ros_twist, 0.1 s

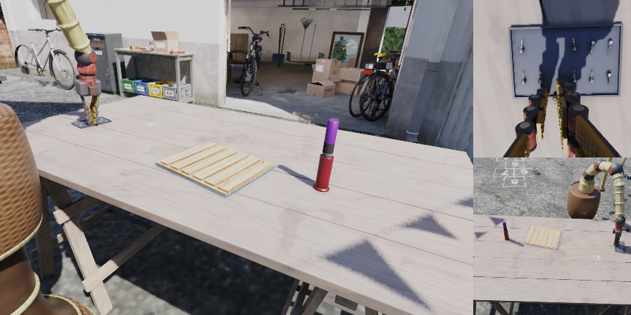R 624 255 33, 2 15 -99, 98 -20 -1, 12. Base. Camera -214 -897 437, 82 40 -41, 45 -89 4

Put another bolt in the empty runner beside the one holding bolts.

twist: {linear: {x: 0.003, y: 0.009, z: -0.006}, angular: {x: -0.70, y: 0.10, z: 0.11}}
gripper: {position: 0.012}
cmd_vel: {linear: {x: 0.000, y: 0.000}, angular: {z: 0.00}}
